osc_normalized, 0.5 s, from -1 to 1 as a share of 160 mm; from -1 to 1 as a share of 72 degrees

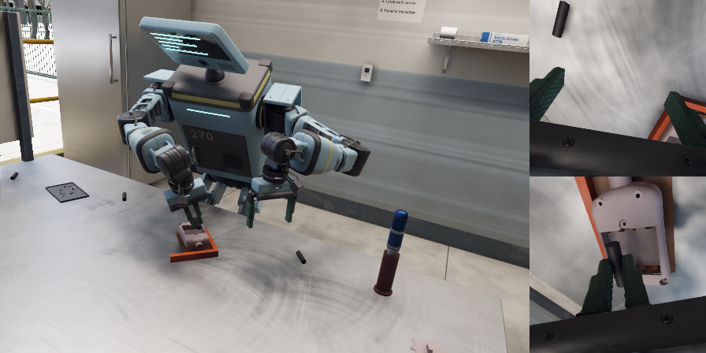R 506 140 64, -29 20 -93, 60 -72 -35, 13. L 503 362 122, 0 0 -100, 71 -70 0, 110. Base. Camera 1428 613 603, -90 -27 -35, -32 94 10

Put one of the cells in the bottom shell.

[0.006, 0.008, -0.092, -0.011, 0.004, 0.000, 0.99, 0.000, 0.000, 0.000, 0.000, 0.000, 0.000, -1.00, 0.000, 0.000, 0.000]
